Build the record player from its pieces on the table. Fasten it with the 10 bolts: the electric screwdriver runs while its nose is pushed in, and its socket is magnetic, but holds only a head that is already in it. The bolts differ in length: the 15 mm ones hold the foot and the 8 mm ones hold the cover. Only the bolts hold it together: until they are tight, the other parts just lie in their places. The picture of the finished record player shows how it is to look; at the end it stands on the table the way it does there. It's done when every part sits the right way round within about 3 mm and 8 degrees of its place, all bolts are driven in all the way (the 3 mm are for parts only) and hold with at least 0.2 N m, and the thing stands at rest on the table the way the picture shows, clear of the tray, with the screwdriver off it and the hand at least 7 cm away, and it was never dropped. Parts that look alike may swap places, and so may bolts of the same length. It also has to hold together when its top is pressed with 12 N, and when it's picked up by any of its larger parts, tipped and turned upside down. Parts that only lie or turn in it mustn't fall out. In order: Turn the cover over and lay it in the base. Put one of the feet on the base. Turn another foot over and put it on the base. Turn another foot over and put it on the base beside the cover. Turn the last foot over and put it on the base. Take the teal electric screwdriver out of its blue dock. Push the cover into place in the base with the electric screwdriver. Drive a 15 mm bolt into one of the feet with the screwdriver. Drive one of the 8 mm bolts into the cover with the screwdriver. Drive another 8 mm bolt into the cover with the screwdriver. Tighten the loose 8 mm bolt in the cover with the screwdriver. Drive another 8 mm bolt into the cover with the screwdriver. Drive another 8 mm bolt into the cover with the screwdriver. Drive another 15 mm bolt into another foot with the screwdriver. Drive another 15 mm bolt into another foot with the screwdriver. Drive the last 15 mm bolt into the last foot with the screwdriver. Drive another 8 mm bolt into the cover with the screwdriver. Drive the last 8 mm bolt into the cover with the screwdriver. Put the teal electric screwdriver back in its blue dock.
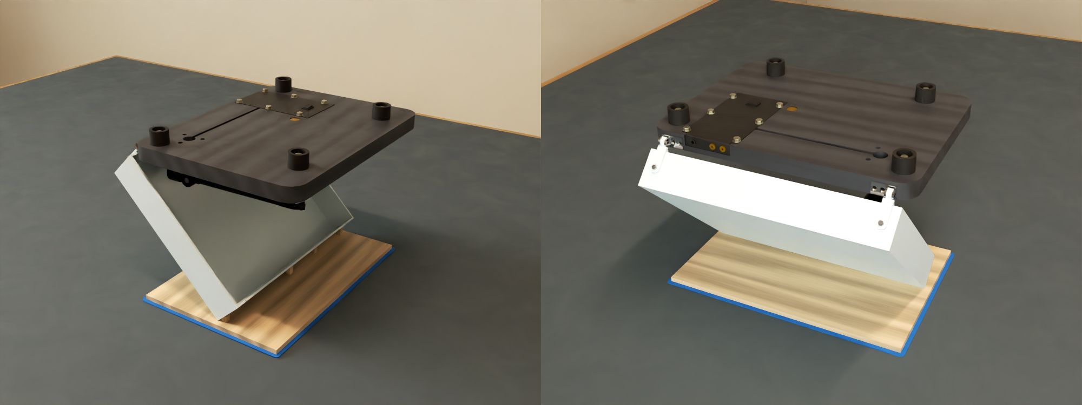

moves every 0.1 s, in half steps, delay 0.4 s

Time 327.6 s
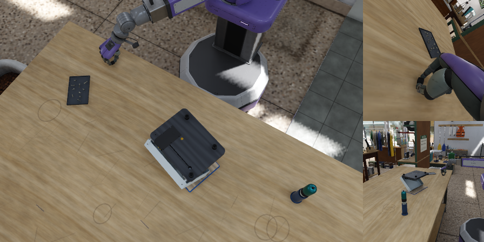C567 R411820464494600508422501437000t515535622i515564622m507534579r492530571l483531563e457767489

R496504507470502473500
R495504505472502470500
R496504507472500472500t500504499
R495504505472500472500
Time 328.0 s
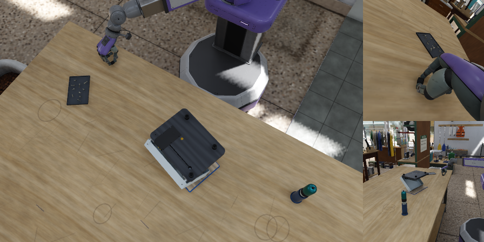C567 R410820464513598487422502438000t515535622i515564622m507534579r492530571l483531563e448767498

R497504505473502474500
R497504505478502479500
R499504502483500484500
R499504502
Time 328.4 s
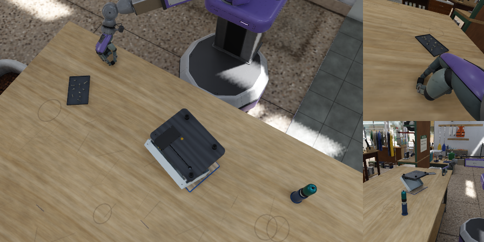C567 R410821465531590469422505438000t515535621i515564622m507534579r492530571l483531563e440772505

R500504500497500497500t500502499i500498500
Rt500501500i500499500r500500499
Rt500499500i500501500r500500501
Rt500499500r499500500
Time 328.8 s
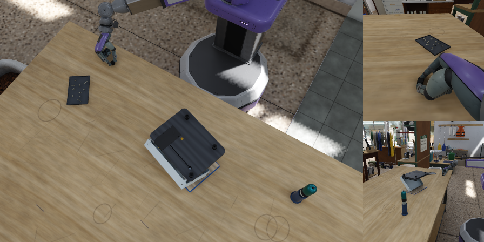C567 R410822465543579456422507437000t515535622i515564622m507534579r492530571l483531563e433777511

Rt500499500i500501500r500500499
Rt500498500i500501500r500500499
R502498500t500496500i500504500
Rt500496500i500504500m500500501
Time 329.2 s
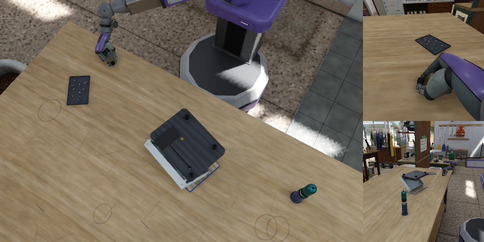C567 R410822465543579456422507437001t515534622i515565623m507534578r492530572l483531563e433778511

Rt500493500i500504500m500501504r500501503l500500502
Rm500501503l500500504
Rm500501503r500501503l500501506
Ri499500500m499501503r499501503l500500504
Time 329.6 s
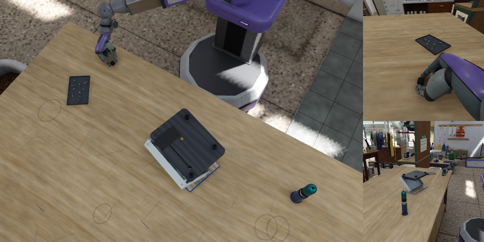C567 R410822465543579456422507437005t515531622i515568623m507534579r492530571l483531564e433778511

R500498500500500502500l500501502
R502498500506500507500m500501503r500500502l500501502
R504496499512500514500r500500501
R505494497520500522500m500500502
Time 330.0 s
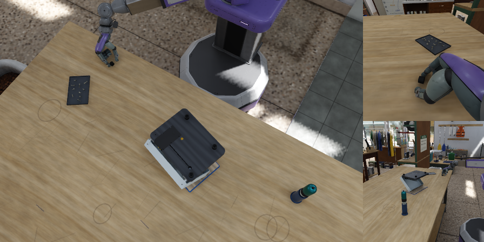C567 R410822465543579456422507437013t515525622i515571623m507535582r492531575l482532568e433778511

R505494497523498527500m500500501
R505494495526498528500l500500501
R507496494526498528500
R507496494525500527500
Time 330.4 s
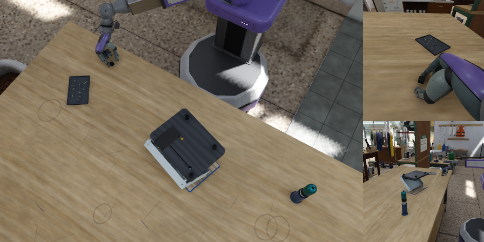C567 R410822465538584460422506438014t515525622i515570623m507536586r491531578l482532570e435776510

R505494497527500526500
R505496495527500526500
R507498494529500526500
R507500494529500526500
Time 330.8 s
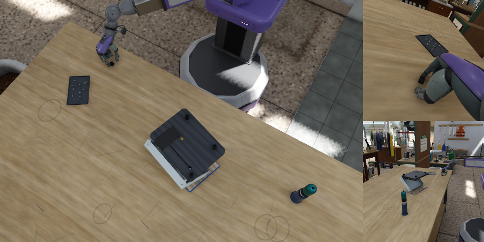C567 R410821464521595477422502437013t515525622i515570623m507536586r491532578l482532570e442771504

R507498494529500526500
R507500494529500524500
R507500494529500524500
R505500495531500523500
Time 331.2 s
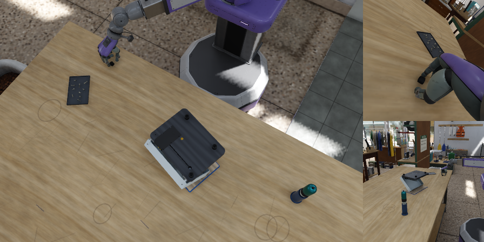C567 R411821464504600496422501438013t515525622i515570623m507536586r491532578l482532570e451768496

R507500494531500523500
R506502492529500526500
R507504494529500526500
R505504495531500523500
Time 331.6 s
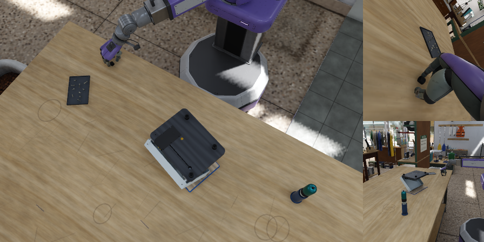C567 R411821463487598516422500438013t515525622i515570623m507536586r491532578l482532570e458768488

R505504495531500523500
R505504495529500524500
R505504497529500526500
R505504497531500525500
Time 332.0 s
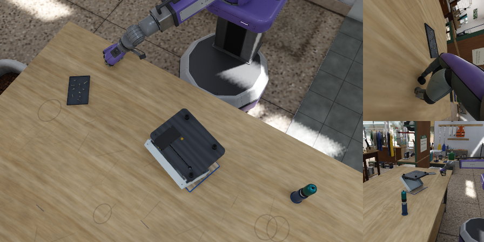C567 R412821463472589535422500438013t515525622i515570623m507536586r491532578l482532570e466771480

R505502495528500522500
R503502497523500517500
R501502498513500511500
hold
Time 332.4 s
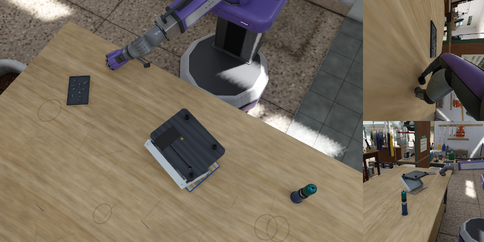C567 R412822462458574552422500438013t515525622i515570623m507536586r491532578l482532570e472776472

R500500502502500501500
hold
hold
hold
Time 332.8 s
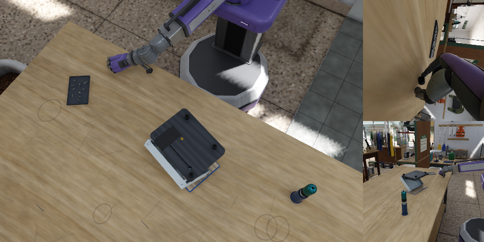C567 R412822462451562561422500438013t515525622i515570623m507536586r491532578l482532570e475782467

hold
hold
hold
hold
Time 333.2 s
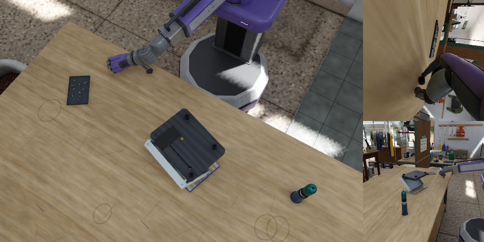C567 R412822462451561562422500438013t515525622i515570623m507536586r491532578l482532570e476782466

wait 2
R500498498
R497498497
R495500495t500503500i500497500
Rt500506500i501494499
Rt500509500i501491499
R500498502498498500500t500504500i500497500
Rt500503500i500496500
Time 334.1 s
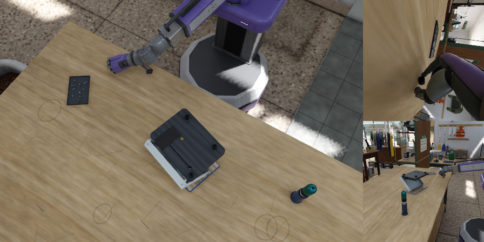C567 R412822462451561562422500438013t515525622i515570623m507536586r491532578l482532570e475782466

Ri500503500
Rt500505499i500498500m500499497r500499497l501500498
Rm500498496r500499496l501499497
Rt501505499i501496500m500498496r500499496l501499496
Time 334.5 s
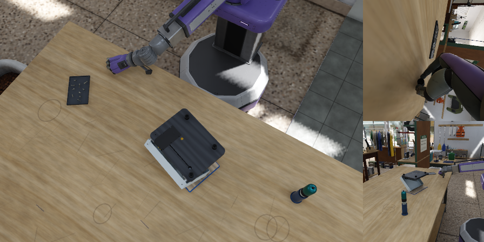C567 R412822461451562561422500437003t515532622i516564622m507536586r491532578l482532570e475782466

Rt501505499m500499496r500499496l501499497
Ri501496499r500499496l501500497
Ri500496499m500500497r500499496
hold
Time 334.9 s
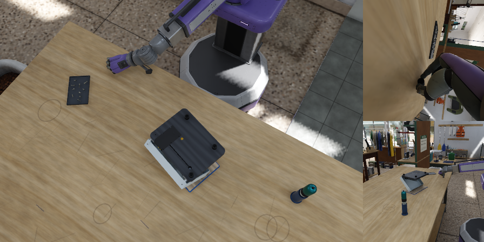C567 R412822461450562561422500437001t515534622i515564622m507535584r491531576l482532568e475782466

hold
Rr500500498
Rm500499499
hold
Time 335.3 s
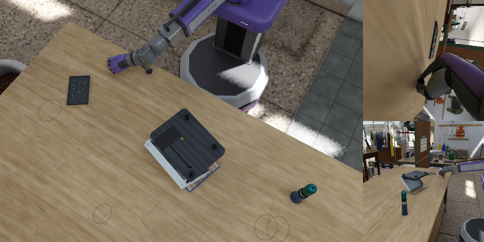C567 R412822461450562561422500437000t515534622i516564622m507534580r492530572l483531564e475782466

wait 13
Rt500505499
hold
hold
hold
hold
hold
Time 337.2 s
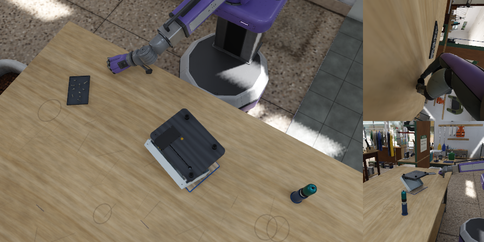C567 R412822461450562561422500437000t515534622i516564622m507533578r492530571l483531563e475782466

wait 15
R500496502
R500494502
R505486495498500499500
R509478485495500497500
R517468471488500493500
R524460459481500490500t501505498
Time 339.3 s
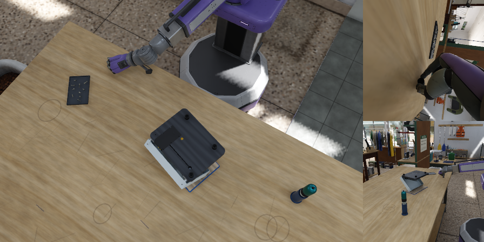C567 R412822461450562561422500437000t515535622i515564622m507533578r492530571l483531563e475782466

R533454442476500488500
R538452430471500485500
R546454420466498482500
R551456417466496480500
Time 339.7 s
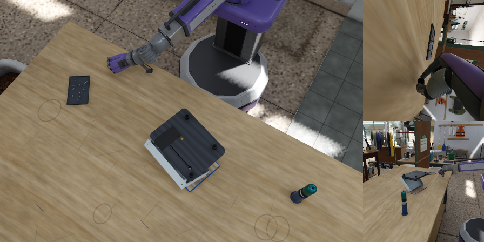C567 R413818458452565559422499437000t515535622i515564622m507533578r492530571l483531563e476778465

R552456412465496478500
R549456411467498477500t500504499
R550454413467498475500
R548454415467498475500
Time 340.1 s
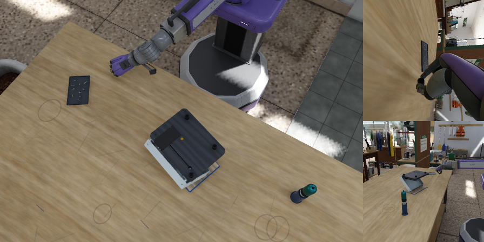C567 R421810444459579545422495438000t515535622i515564622m507533578r492530571l483531563e479766459

R545454418467498475500t500505498
R543454419468500473500
R542454421468498471500
R540452422468498471500
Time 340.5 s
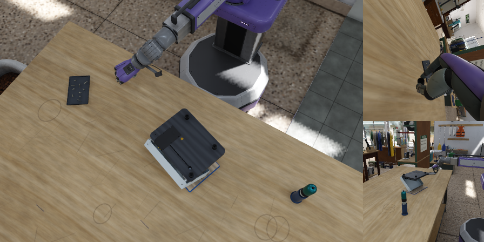C567 R432802426472593525422493438000t515535622i515564622m507533578r492530571l483531563e482756453

R542450421468498471500
R542450423470498471500
R544452423470498471500
R541452419470498471500
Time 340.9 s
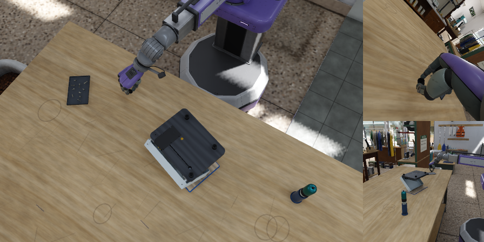C567 R441793409488599504421493439000t515535622i515564622m507533578r492530571l483531563e483746446

R543456417470498471500
R544462412472498470500
R546470412472498470500
R545478416474498472500
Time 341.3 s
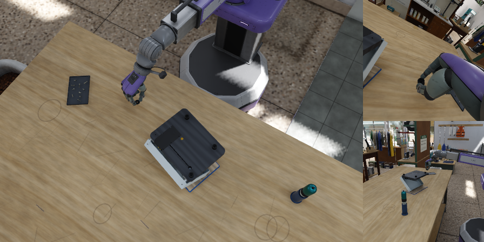C567 R450783392508598483421496439000t515535622i515564622m507533578r492530571l483531563e482739440

R541488427477498475500
R533498442482500480500
R521510460488500486500
R512516474491500490500
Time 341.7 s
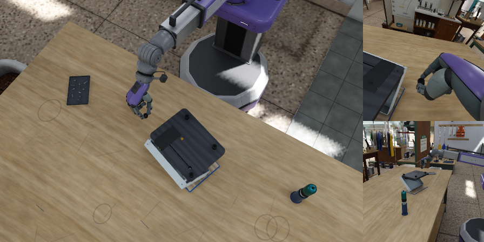C567 R460776373527590466421500438000t515535622i515564622m507533578r492530571l483531563e481736431

R505516488
R501512498
R500506500
hold
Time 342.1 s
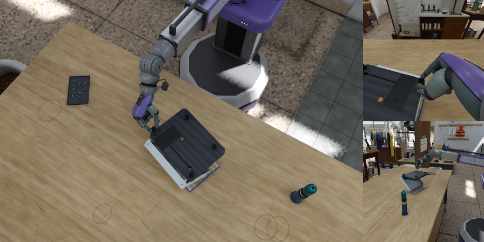C567 R467775360539581456422504437000t515535622i515564622m507533578r492530571l483531563e481738423

hold
hold
hold
hold
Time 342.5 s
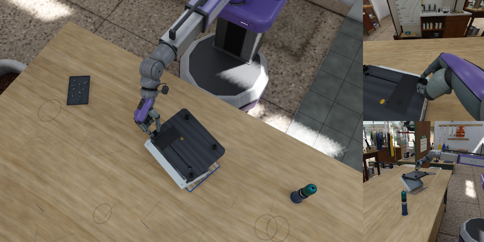C567 R468778358541579454422504437000t515535622i515564622m507533578r492530571l483531563e481741422

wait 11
R499500502
R499502502
R499504504
R499504504
R499504504
hold
hold
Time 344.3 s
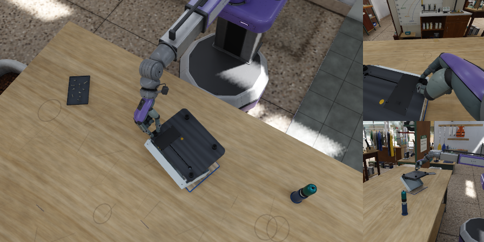C567 R468778358541579454422504437000t515535622i515564622m507533578r492530571l483531563e481742422

Rt500502500i500498500r500500499
Rt500501500i500501500r500500501
Rt500499500r499500500
Rr500500499
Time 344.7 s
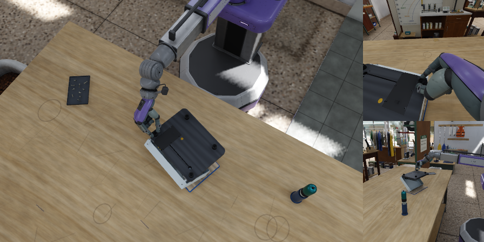C567 R468779359541579454422504437000t515535622i515564622m507533578r492530571l483531563e481743423

Rt500499500i500501500r500500499
Rt500498500
Rt500496500i500504500
Rt500495500m500500502r500500501l500500501
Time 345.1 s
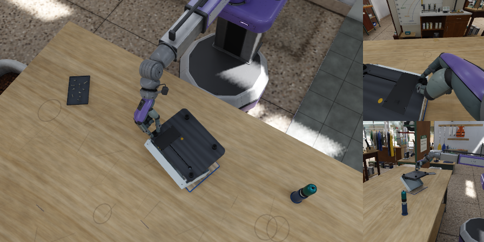C567 R468779359541579454422504437000t515534622i515565622m507533578r492530572l483531564e481743423

Rt501493500i500504500m500501503r500501503l500500502
Rm500502506l500501504
Rm500502506r500501503
Rm500501503r500501503
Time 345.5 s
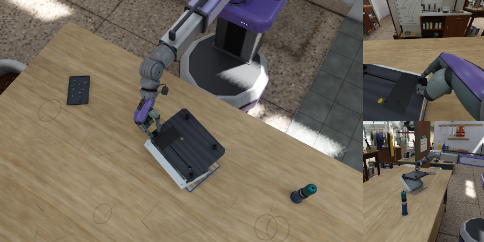C567 R468779359541579454422504437003t514532622i516567622m507533578r492530572l483531564e481743423

Rt500499500m500501503l500501502
Rl500501503
Rr499500501
hold
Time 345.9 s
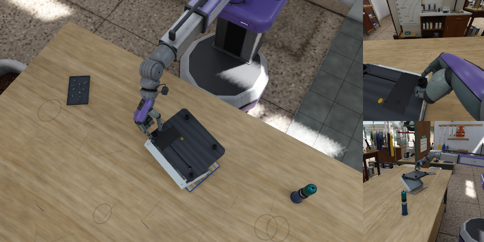C567 R468779359541579454422504437013t515525622i516571622m507535584r492531575l482532567e481743423

hold
Rl500500501
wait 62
R500496502
R500492502
R504486501
R510480498498498499500
R520476491495496497500
R537470482491492496500
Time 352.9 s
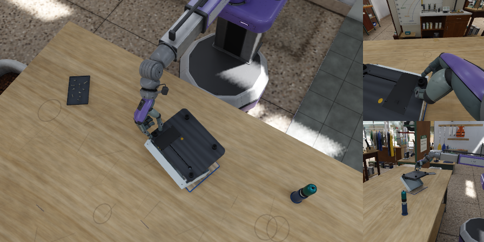C567 R468779359541579454422504437014t515525622i516571622m507536587r491531578l482532570e481743423

R555470473486490493500
R572472465482486492500
R585478460479484489500
R592480458478482487500
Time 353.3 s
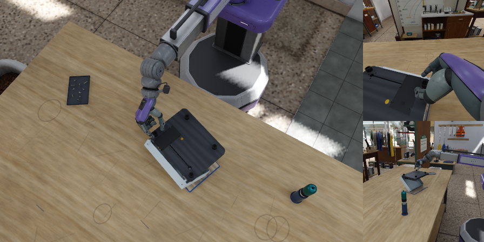C567 R471775357543577453424504436014t515525622i516571622m507536587r491531578l482532570e482741422

R597482459478480485500
R596486457480480485500
R598492456479482483500
R598496454481482482500
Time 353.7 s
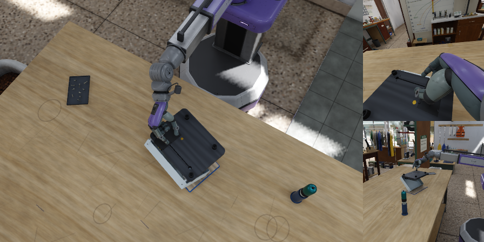C567 R486770349552568449430500428014t515525622i516571622m507536587r491531578l482532570e489740419

R598498456483482482500
R599502458483482482500
R602504462485484481500
R602506463484486479500
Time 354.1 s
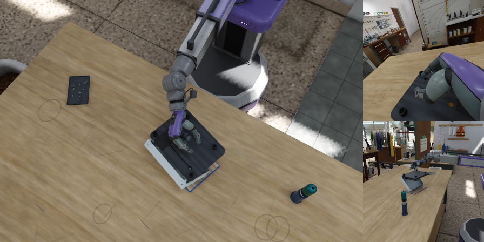C567 R506768340565555448440496420014t515525622i516571622m507536587r491531578l482532570e498745413

R604506463486488479500
R606508462486488479500
R604512463486490479500
R605514467488492478500
